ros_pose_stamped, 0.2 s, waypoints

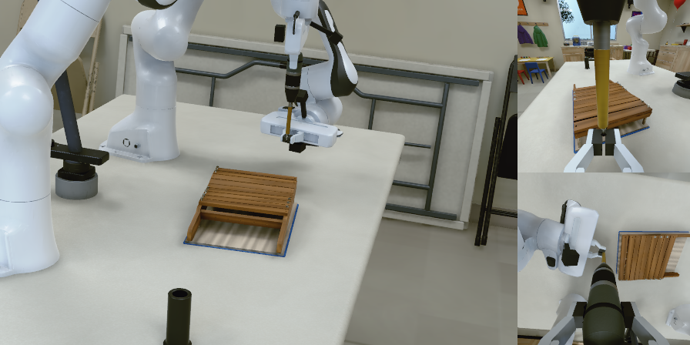R 462 216 341, 0 1 -100, 11 -99 -1, 37. L 462 227 143, -21 -98 -7, -98 21 0, 3. Camera 830 -1692 751, -21 92 -34, 97 25 8
right_pose: {position: {x: 0.4616, y: 0.2163, z: 0.3408}, orientation: {x: -0.998, y: -0.057, z: -0.002, w: 0.003}}
right_gripper: {position: 0.0366}
left_pose: {position: {x: 0.4619, y: 0.2271, z: 0.1428}, orientation: {x: 0.462, y: -0.569, z: 0.426, w: 0.530}}
left_gripper: {position: 0.0028}

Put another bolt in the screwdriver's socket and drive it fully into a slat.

right_pose: {position: {x: 0.4613, y: 0.2159, z: 0.3387}, orientation: {x: -0.998, y: -0.056, z: -0.002, w: 0.001}}
right_gripper: {position: 0.0013}
left_pose: {position: {x: 0.4616, y: 0.2271, z: 0.1488}, orientation: {x: 0.459, y: -0.570, z: 0.425, w: 0.532}}
left_gripper: {position: 0.0053}
